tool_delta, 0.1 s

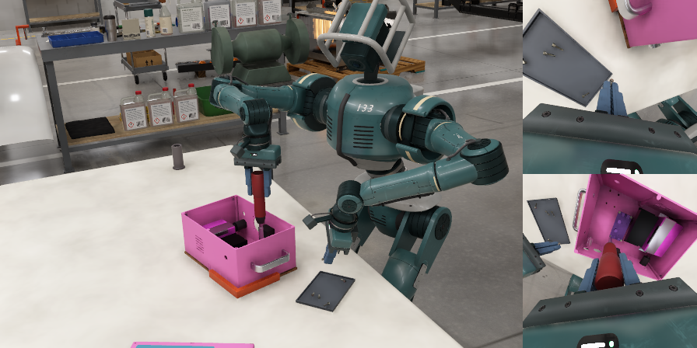R -36 619 1415, 0 100 -2, -94 0 34, 34. L 132 777 1334, -22 93 29, 0 -30 95, 2. Base. Camera 833, -2 38 93, 100 5 0

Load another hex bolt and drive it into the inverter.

R502499459500500500466 L500513487476519527498 B500500500
